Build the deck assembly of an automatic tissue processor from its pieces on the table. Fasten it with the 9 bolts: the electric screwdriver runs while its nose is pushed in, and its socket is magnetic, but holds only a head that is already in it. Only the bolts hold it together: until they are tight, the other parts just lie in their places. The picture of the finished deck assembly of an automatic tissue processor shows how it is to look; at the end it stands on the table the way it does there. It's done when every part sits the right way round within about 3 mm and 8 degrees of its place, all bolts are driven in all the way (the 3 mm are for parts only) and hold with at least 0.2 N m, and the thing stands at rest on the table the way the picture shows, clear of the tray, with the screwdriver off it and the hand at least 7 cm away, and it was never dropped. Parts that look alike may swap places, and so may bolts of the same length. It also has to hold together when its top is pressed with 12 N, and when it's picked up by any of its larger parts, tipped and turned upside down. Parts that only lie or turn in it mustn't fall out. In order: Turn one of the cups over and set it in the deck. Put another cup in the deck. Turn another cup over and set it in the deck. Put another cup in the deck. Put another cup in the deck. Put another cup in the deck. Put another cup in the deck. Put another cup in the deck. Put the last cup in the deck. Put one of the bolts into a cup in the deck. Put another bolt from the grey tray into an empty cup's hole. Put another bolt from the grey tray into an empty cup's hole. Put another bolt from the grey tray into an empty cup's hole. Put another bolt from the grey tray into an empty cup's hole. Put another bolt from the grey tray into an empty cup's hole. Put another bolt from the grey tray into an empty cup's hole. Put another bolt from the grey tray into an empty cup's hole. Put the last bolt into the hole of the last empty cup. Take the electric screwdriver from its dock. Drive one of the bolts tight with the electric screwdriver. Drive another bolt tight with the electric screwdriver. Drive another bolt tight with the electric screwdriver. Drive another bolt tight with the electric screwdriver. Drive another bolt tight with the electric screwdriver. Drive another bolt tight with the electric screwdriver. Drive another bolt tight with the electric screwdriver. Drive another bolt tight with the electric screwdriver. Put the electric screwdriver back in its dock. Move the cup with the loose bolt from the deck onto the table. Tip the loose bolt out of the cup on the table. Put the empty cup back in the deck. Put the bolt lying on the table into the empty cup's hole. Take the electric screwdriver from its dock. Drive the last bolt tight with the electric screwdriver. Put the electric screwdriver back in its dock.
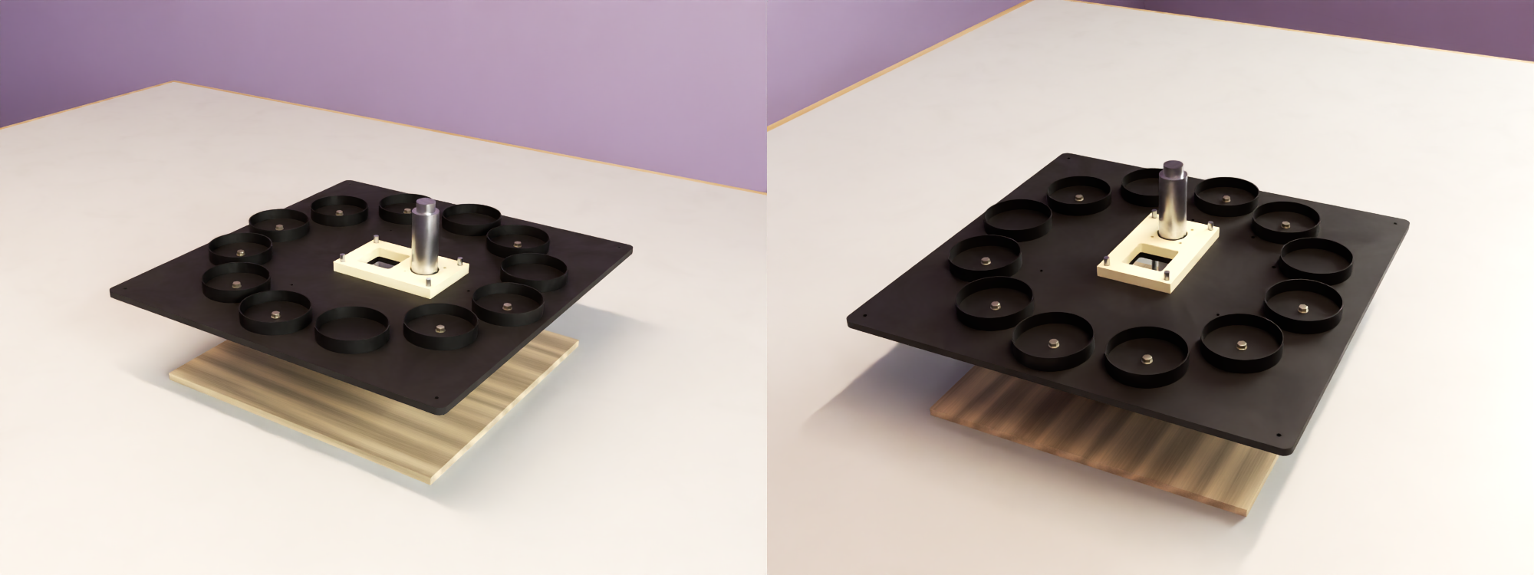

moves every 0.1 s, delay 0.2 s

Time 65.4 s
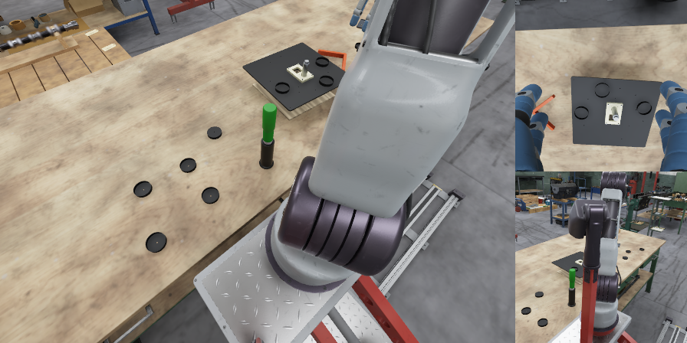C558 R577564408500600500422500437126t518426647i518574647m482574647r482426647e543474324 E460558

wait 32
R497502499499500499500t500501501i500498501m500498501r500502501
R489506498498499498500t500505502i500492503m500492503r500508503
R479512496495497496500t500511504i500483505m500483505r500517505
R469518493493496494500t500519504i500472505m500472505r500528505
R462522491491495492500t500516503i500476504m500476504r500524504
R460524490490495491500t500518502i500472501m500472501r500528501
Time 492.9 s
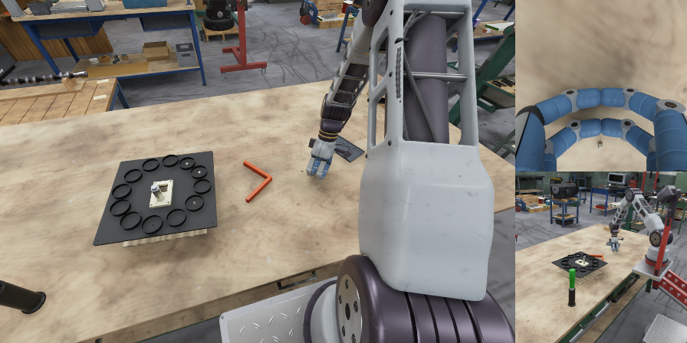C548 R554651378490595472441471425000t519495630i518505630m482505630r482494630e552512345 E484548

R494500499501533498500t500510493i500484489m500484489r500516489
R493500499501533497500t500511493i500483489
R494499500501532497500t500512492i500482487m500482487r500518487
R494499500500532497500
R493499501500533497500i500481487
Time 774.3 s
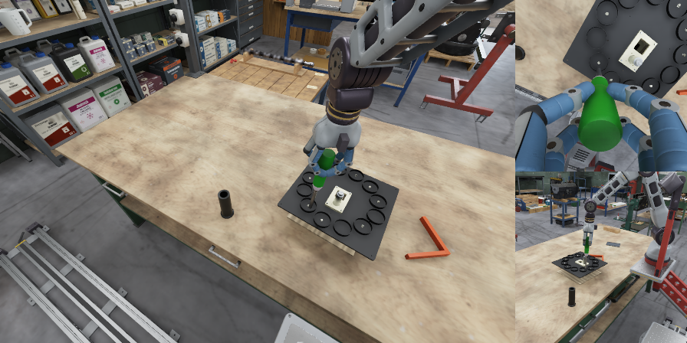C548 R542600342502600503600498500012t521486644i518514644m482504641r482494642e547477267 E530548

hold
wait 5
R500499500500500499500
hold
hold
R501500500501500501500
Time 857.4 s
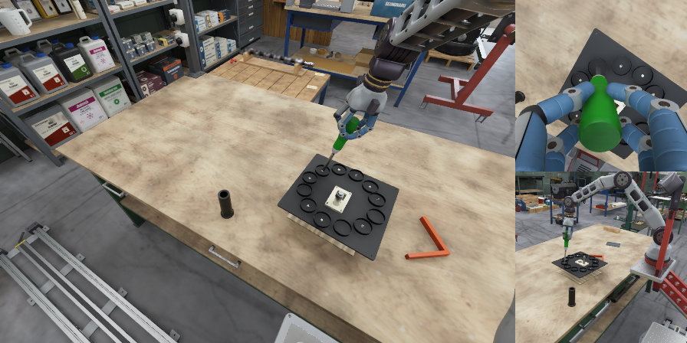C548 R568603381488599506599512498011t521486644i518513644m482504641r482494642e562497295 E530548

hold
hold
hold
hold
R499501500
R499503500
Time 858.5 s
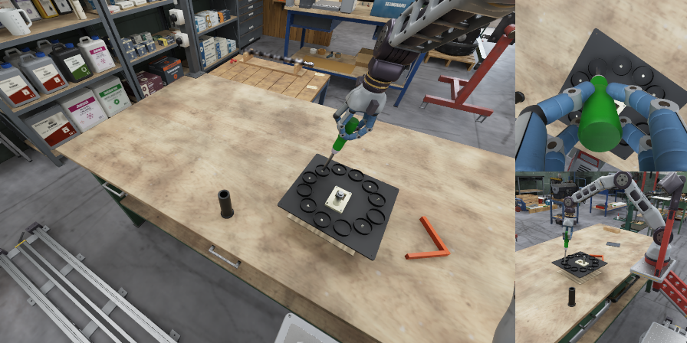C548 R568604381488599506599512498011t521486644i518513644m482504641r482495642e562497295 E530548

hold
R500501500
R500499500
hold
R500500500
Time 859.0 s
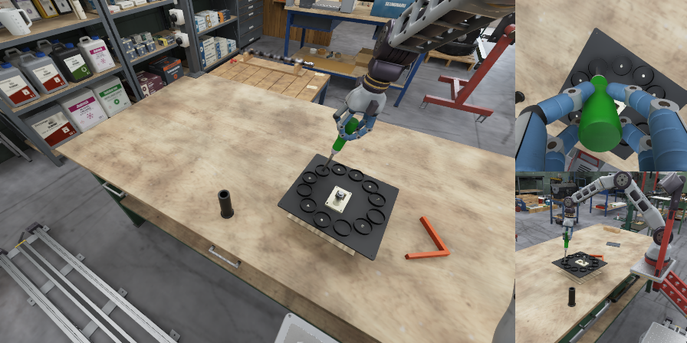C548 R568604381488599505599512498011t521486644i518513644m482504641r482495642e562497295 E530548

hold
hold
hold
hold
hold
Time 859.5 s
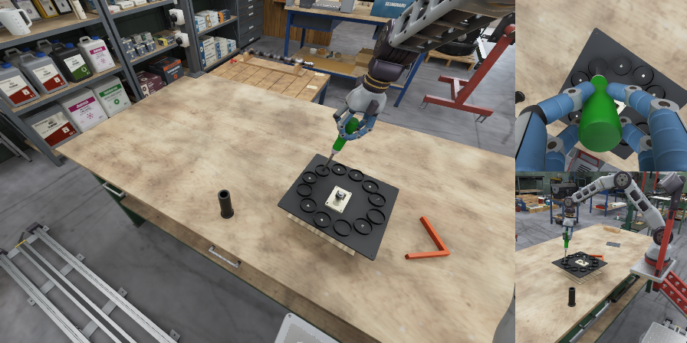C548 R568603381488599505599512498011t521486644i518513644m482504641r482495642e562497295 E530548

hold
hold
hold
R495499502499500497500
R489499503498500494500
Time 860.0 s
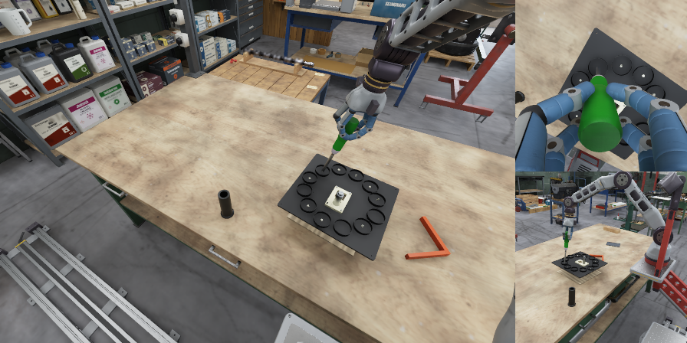C548 R568603381488599505599512498011t521486644i518513644m482504641r482495642e562497295 E530548

R486499504498499493500
R488500504498500493500
R489500503498500494500
R491500502499500495500
R494500502499500497500
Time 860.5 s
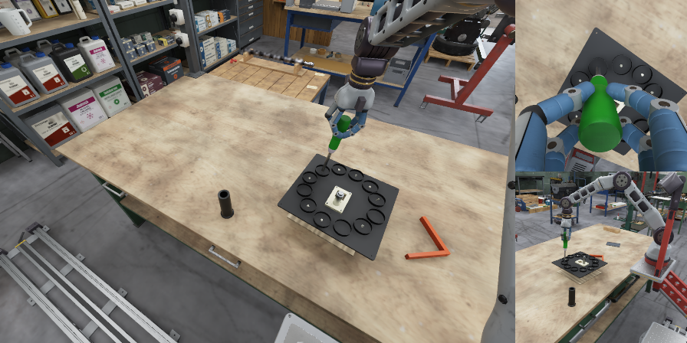C548 R563603383498600502600502498011t521486644i518513644m482504641r482495642e557498297 E530548

R496500502499500498500
hold
hold
hold
hold
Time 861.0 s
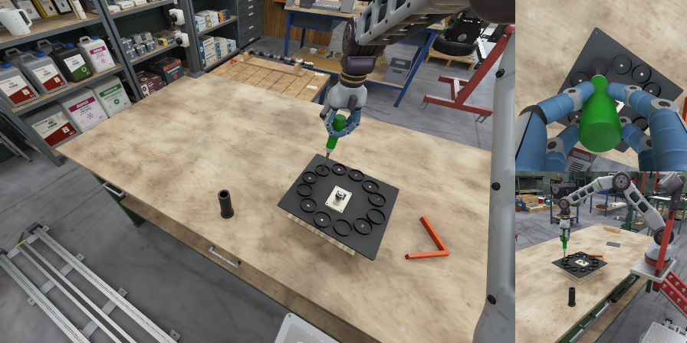C548 R561603383503600501600497498011t521486644i518513644m482504641r482495642e554499298 E530548

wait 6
R500502500
R500503500
R500504500
hold
R500504499
hold
hold
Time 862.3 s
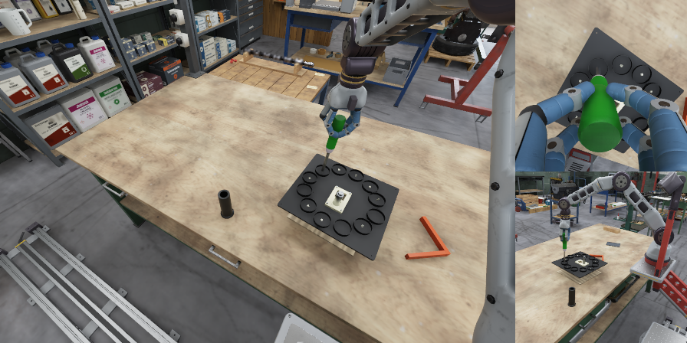C548 R561603383503600501600497498011t521486644i518513644m482504641r482495642e554499298 E530548

R500504500
hold
R500504500500500500500
hold
hold
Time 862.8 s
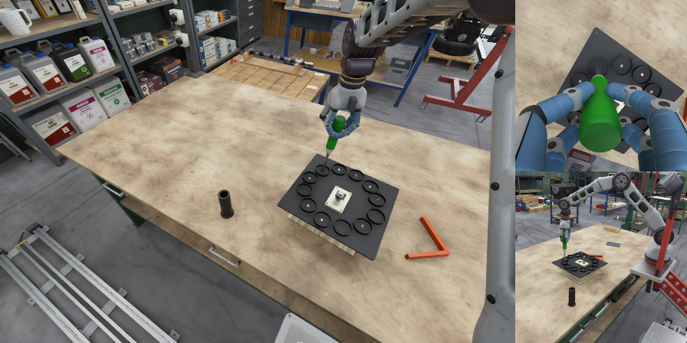C548 R561604383503600501600497498011t521486644i518513644m482504641r482495642e555499298 E530548

R500504500
hold
hold
R500504500
hold
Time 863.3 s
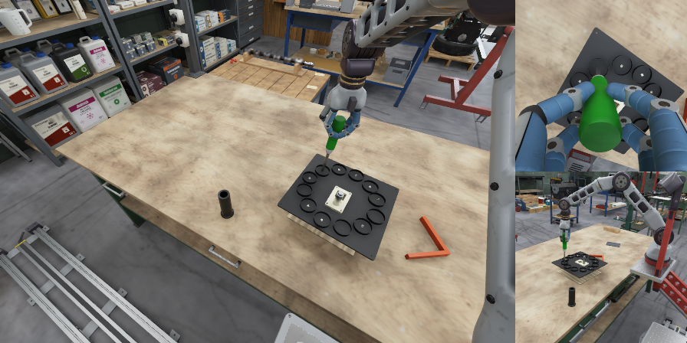C548 R561604383503600501600497498011t521486644i518513644m482504641r482495642e554500298 E530548

hold
R500504499
hold
hold
R500504500
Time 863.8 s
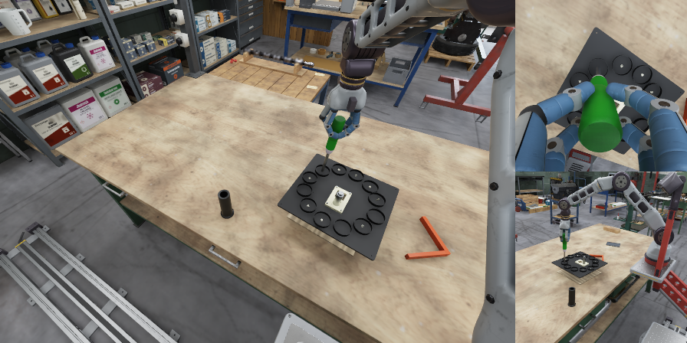C548 R561604383503600501600497498011t521486644i518513644m482504641r482495642e555500298 E530548

hold
R500504500
R500504500
hold
R500504500
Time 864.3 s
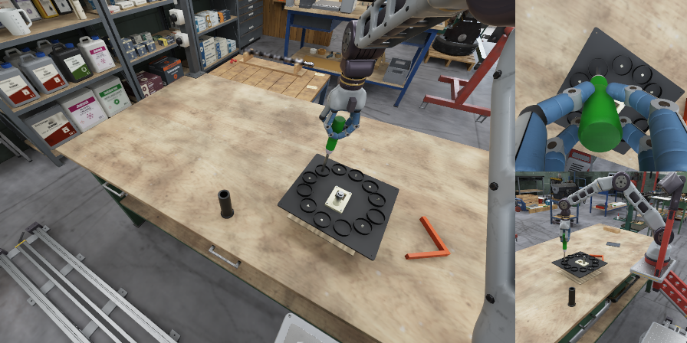C548 R561604383503600501600497498011t521486644i518513644m482504641r482495642e555500298 E530548

hold
R500505499
hold
hold
R500504500
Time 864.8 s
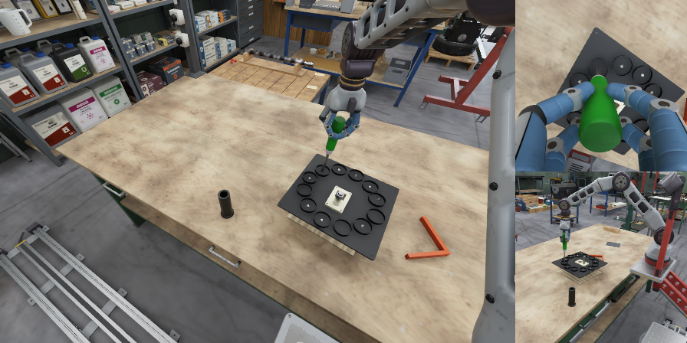C548 R561605383503600501600497498011t521486644i518513644m482504641r482495642e555500299 E530548

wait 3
R500503500
R500500500
R500497500
R500495499
R500495499
R500492500
R500490500
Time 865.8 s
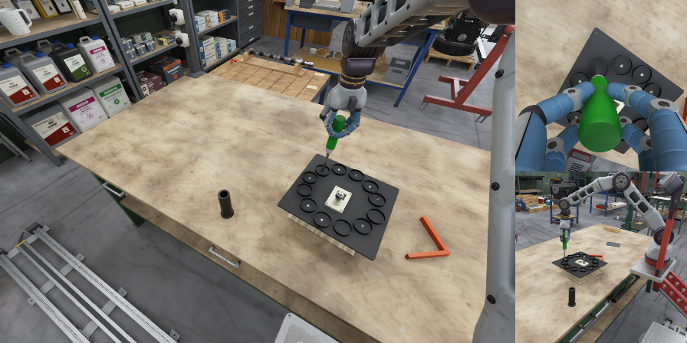C548 R561603383503600501600497498011t521486644i518513644m482504641r482495642e554499298 E530548

R502491496502500499500
R505495491504500498500
R508498483508500496500
R511502477511501494500
R513503474512501494500
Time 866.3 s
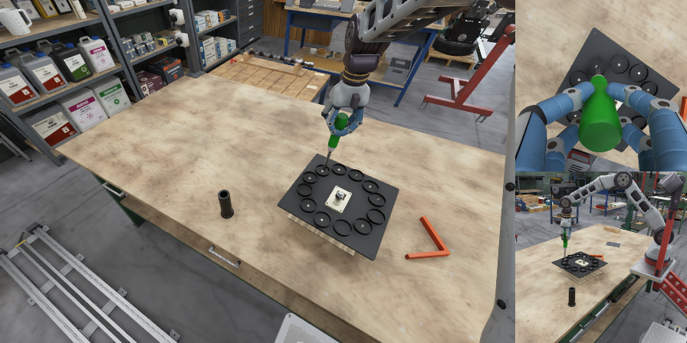C548 R562600381504600504600496498011t521486644i518513645m482504641r482495642e554496295 E530548

R513505475511501494500
R510504480509501495500
R506503486506501497500
R503501493503500498500
hold
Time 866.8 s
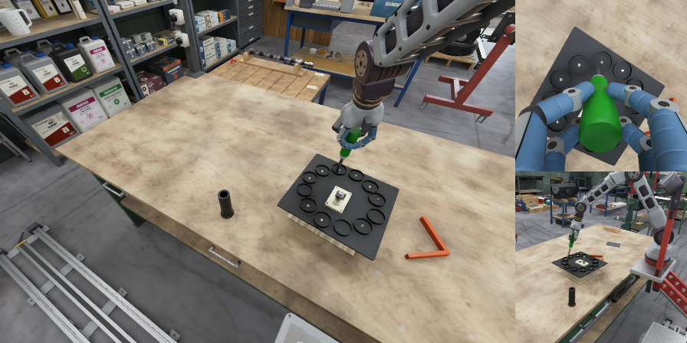C548 R568603370515596523599486494011t521486644i518513644m482504641r482495642e554485281 E530548

hold
hold
hold
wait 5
R500499502
R500498505500500499500
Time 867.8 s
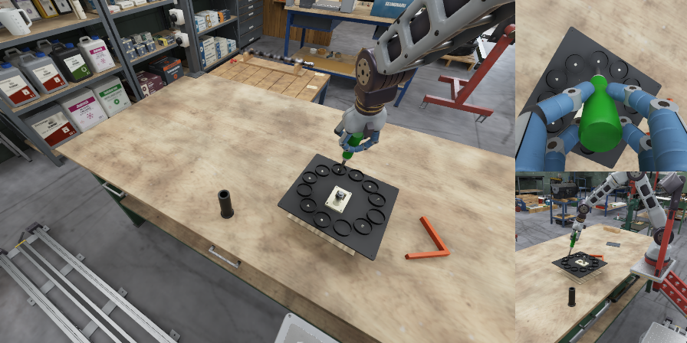C548 R569603368516595525599485494011t521486644i518513644m482504641r482495642e554484279 E530548

R499498508500501499500
R499499508500501498500
R499500507
R499500506499500499500
R499500504
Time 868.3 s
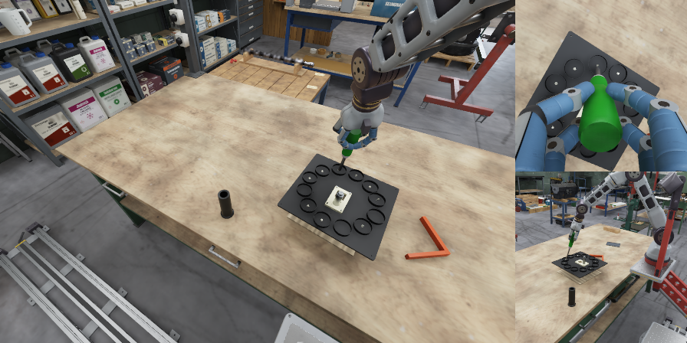C548 R569603371519595525598482493011t521486644i518513644m482504641r482495642e554485281 E530548

hold
R500499501
hold
hold
hold
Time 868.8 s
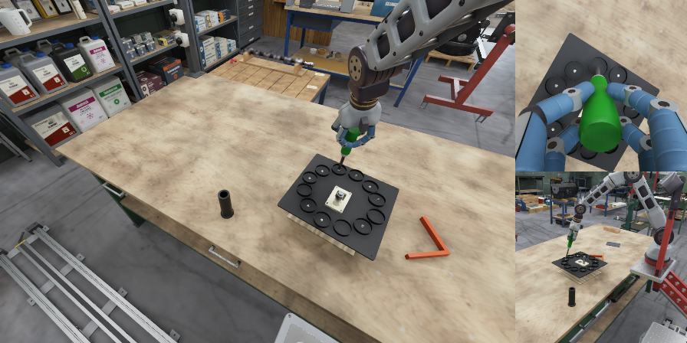C548 R569603373519595524598482493011t521486644i518513644m482504641r482495642e553486283 E530548

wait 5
R500499499
R501500499
hold
R500501500
hold
R500501500
hold
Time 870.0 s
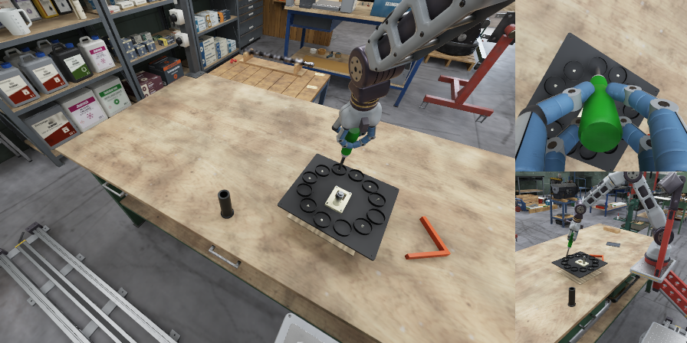C548 R569604373519595524598482493011t521486644i518513644m482504641r482495642e553487283 E530548

R500500500
R500500499
hold
R500500500
R500500500
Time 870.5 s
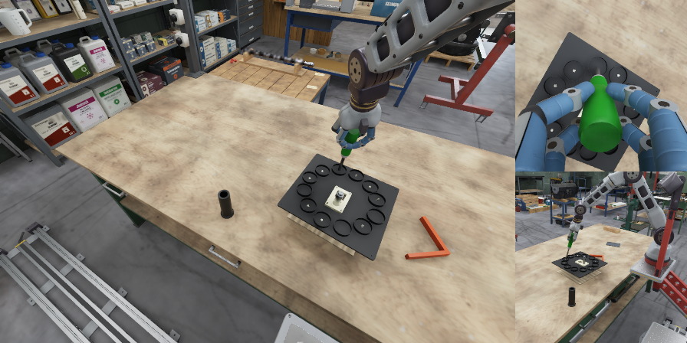C548 R569604373519595524598482493011t521486644i518513644m482504641r482495642e553487283 E530548

R500501500
hold
hold
hold
hold
hold
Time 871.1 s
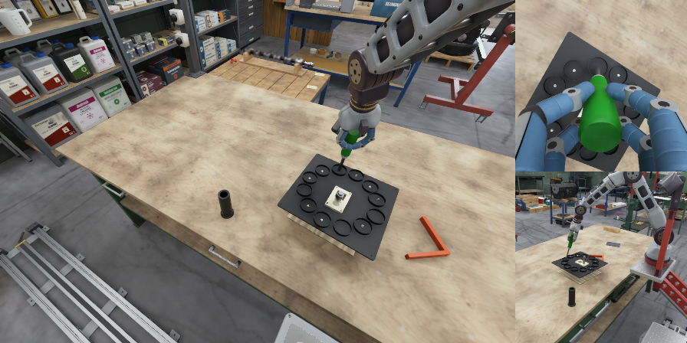C548 R569605373519595524598482493011t521486644i518513644m482504641r482495642e553487284 E530548

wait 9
R501499502
R504498507497500502500
R507497511494500504500
R508498512493500504500
R508499512493500504500
R507499512493500504500
R507500511494500504500
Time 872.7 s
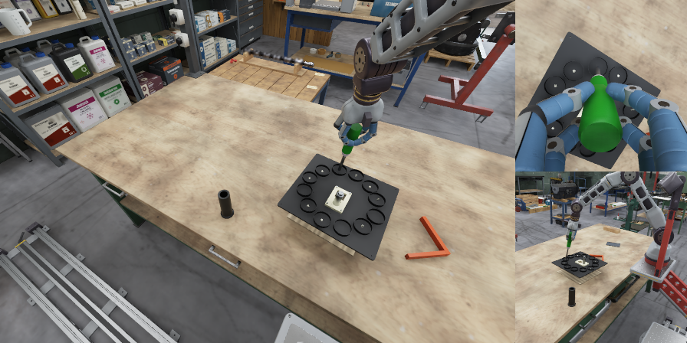C548 R571604376515597517599486495011t521486644i518513644m482504641r482495642e556490287 E530548

R507501510494500504500
R507500509495500504500
R505500508495500503500
R504500506496500502500
R504501506497501502500
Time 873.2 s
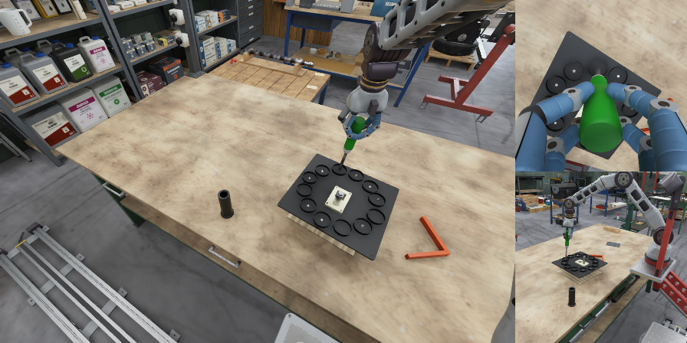C548 R575603382508600506600492496011t521486644i518513644m482504641r482495642e559497295 E530548

R503500504498501502500
R502500503498500501500
hold
hold
R500500500
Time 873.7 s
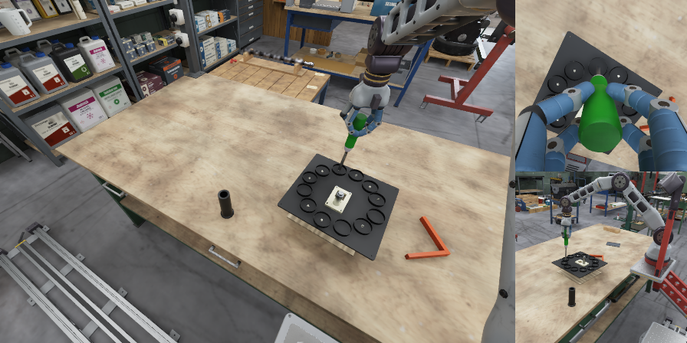C548 R576603384504600501600496496011t521486644i518513644m482504641r482495642e561501299 E530548

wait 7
R500499500
R500497500
hold
R499498499
hold
hold
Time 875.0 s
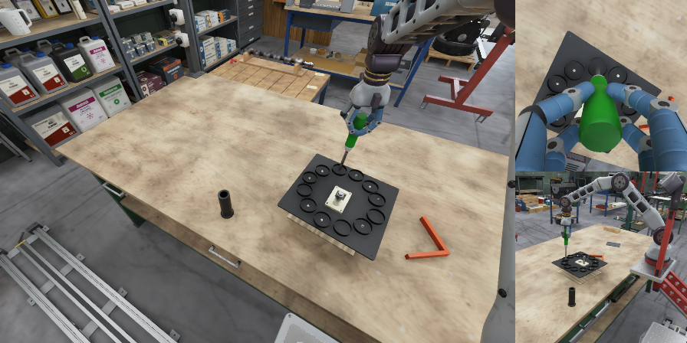C548 R576602384504600500600496496011t521486644i518513644m482504641r482495642e561501299 E530548

R500500500
R500501500
R500501500
R500501500
hold
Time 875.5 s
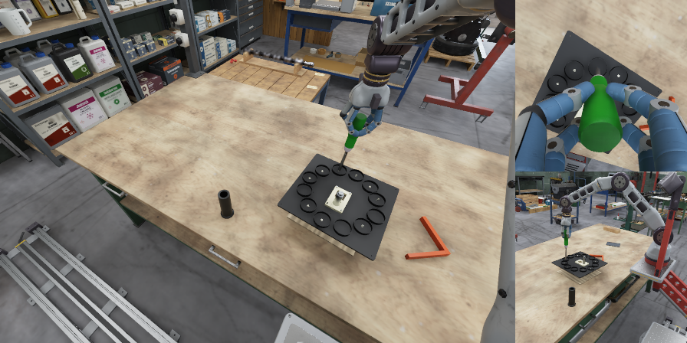C548 R576603384505600501600495496011t521486644i518513644m482504641r482495642e561501299 E530548

R500500500
hold
hold
R500499500
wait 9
R500498500
hold
hold
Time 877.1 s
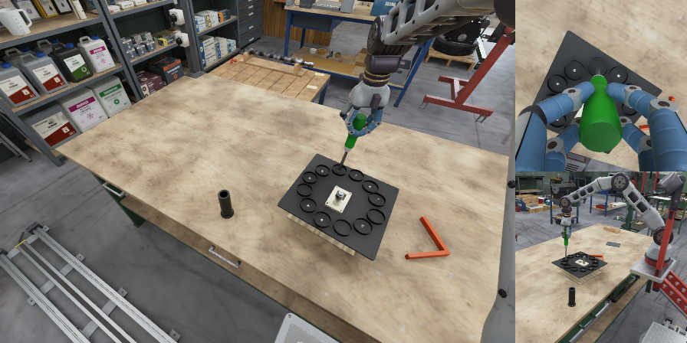C548 R576603384505600500600496496011t521486644i518513644m482504641r482495642e561501299 E530548

R499499501
hold
R500500500
R500501500
R500501500
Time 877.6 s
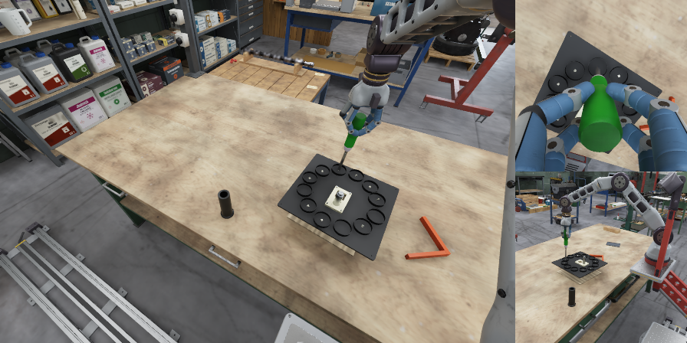C548 R576602384505600500600496496011t521486644i518513644m482504641r482495642e561501299 E530548

R500501500
hold
R500500500
hold
R500499500
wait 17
R500501500
R500503500
R500504500
R500505500
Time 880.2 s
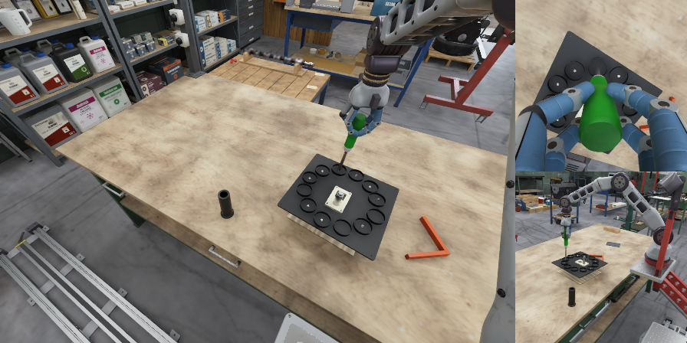C548 R576603384505600500600496496011t521486644i518513644m482504641r482495642e561501299 E530548

hold
hold
hold
R500504500
hold
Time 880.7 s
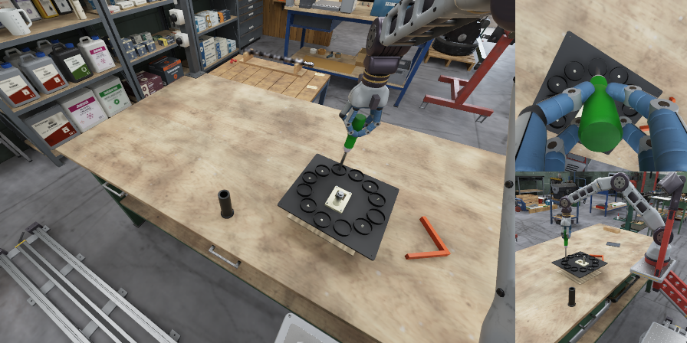C548 R576603384505600500600495496011t521486644i518513644m482504641r482495642e561501299 E530548

hold
R500504500
R500505500
hold
hold
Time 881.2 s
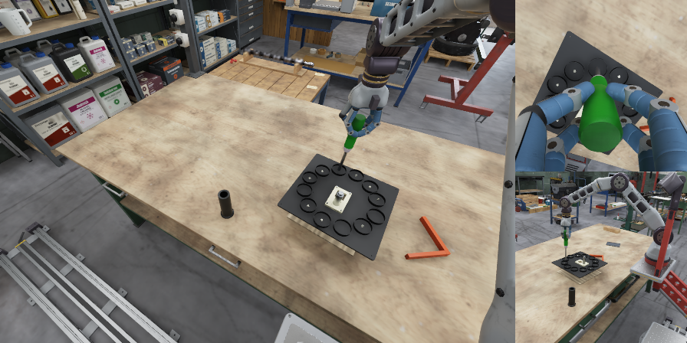C548 R576604385505600500600495496011t521486644i518513644m482504641r482495642e561501299 E530548

hold
hold
R500504499
R500505499
hold
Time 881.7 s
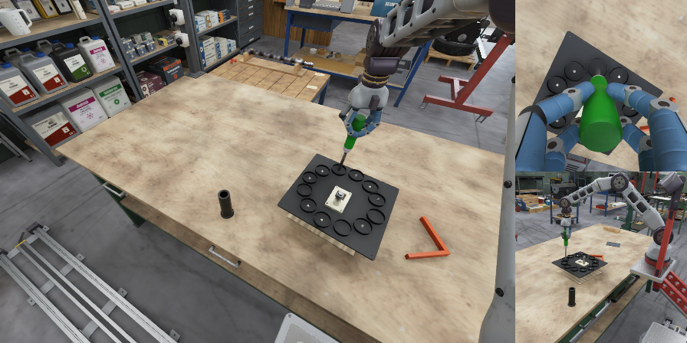C548 R576604385505600500600495496011t521486644i518513644m482504641r482495642e561501299 E530548

hold
hold
hold
hold
R500505500
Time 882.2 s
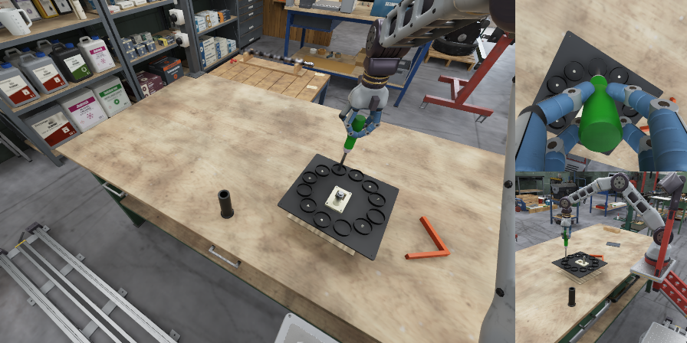C548 R576604384505600501600495496011t521486644i518513644m482504641r482495642e561501299 E530548

hold
hold
hold
hold
hold
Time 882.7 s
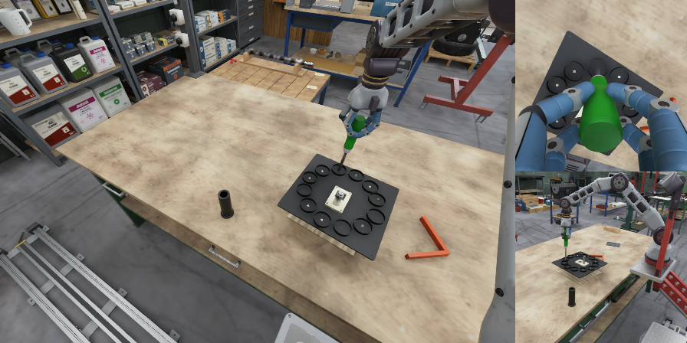C548 R576604384505600501600495496011t521486644i518513644m482504641r482495642e561502300 E530548

R499505499
hold
R500505500
hold
hold
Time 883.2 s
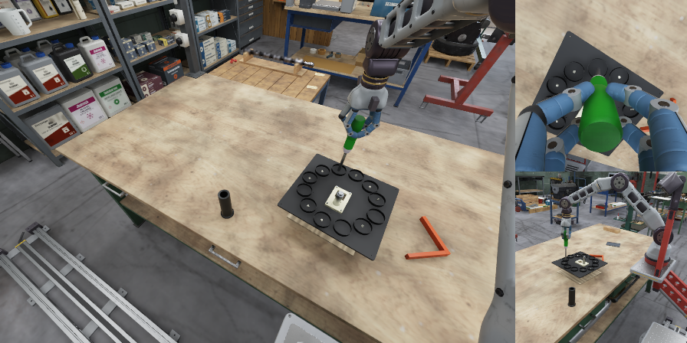C548 R576604384505600501600495496011t521486644i518513644m482505641r482495642e561501299 E530548

hold
hold
R500502499
R500498499
R500496500
R500495500
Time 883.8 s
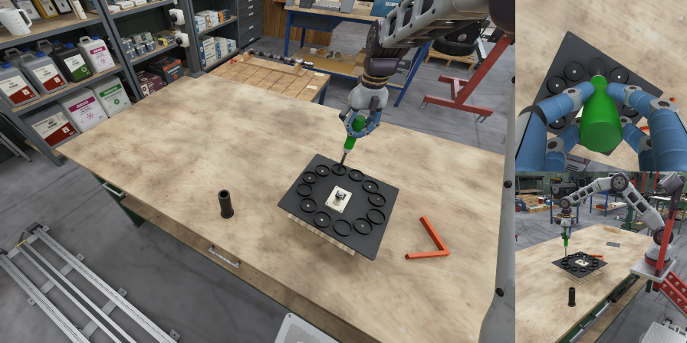C548 R576604384505600501600495496011t521486644i518513644m482504641r482495642e561501299 E530548

R500493500
R500491500
R503488498500500501500
R510486495499500502500
R522487489499500503500
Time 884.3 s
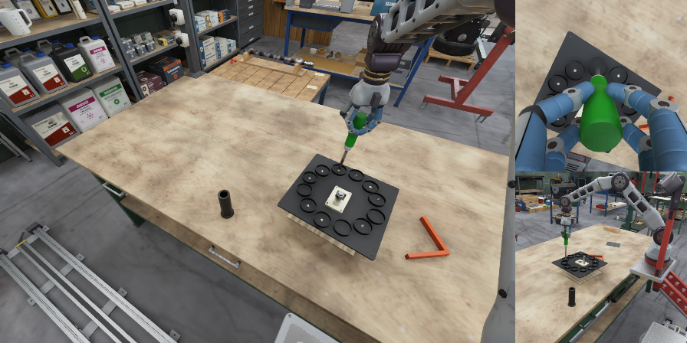C548 R576601384504600500600496496011t521486644i518513645m482504641r482495642e561501299 E530548

R535493483498500504500
R538500481498500504500
R530507486498500503500
R516508492499500502500
R507505497
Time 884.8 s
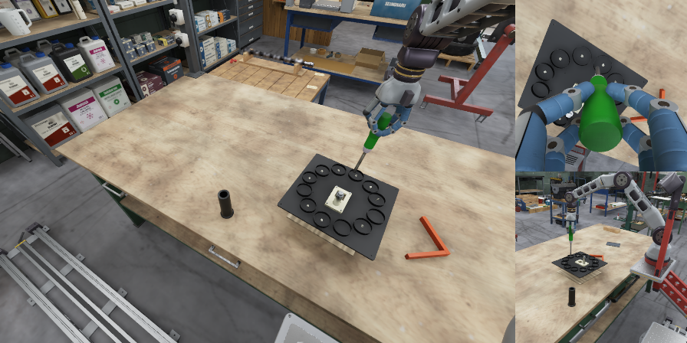C548 R590598377498600498600502496011t521486644i518513645m482504641r482495642e568498295 E530548

hold
R500499500
hold
hold
hold
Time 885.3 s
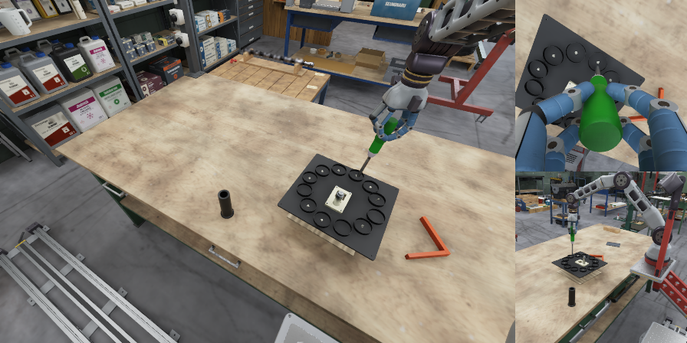C548 R593600376497600497600503496011t521486644i518513645m482504641r482495642e571499295 E530548

hold
hold
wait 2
R501499501501500501500
R502499501502500501500
R503500501502500501500
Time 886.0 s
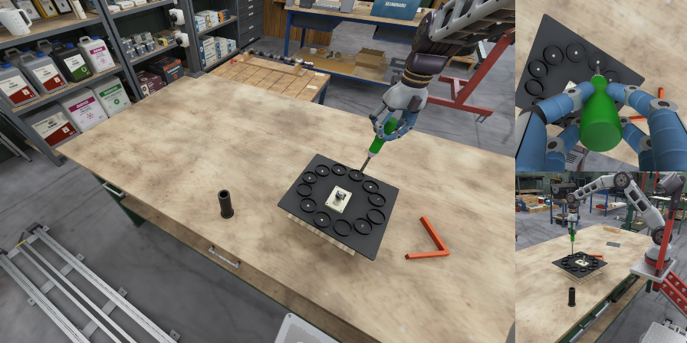C548 R593600376497600497600503496011t521486644i518513645m482504641r482495642e571499295 E530548

R502501501502501501500
R502502501502501501500
R502501500
R501501500501500500500
hold
